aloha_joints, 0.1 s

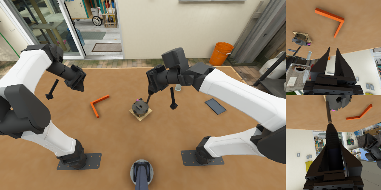R joints 41 -17 109 35 90 -1, 331 -64 992, 61 54 -59, -66 75 0, 37. L joints -12 0 91 74 64 -59, 372 322 944, 32 -39 -86, 78 63 1, 21. Camera -82 -2 1403, 66 -2 -75, -3 -100 0
[-0.202, 0.008, 1.580, 1.287, 1.112, -1.032, 0.27, 0.715, -0.303, 1.897, 0.605, 1.564, -0.010, 0.50]

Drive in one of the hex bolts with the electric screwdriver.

[-0.202, 0.008, 1.580, 1.287, 1.112, -1.032, 0.27, 0.715, -0.304, 1.908, 0.596, 1.563, -0.010, 0.36]
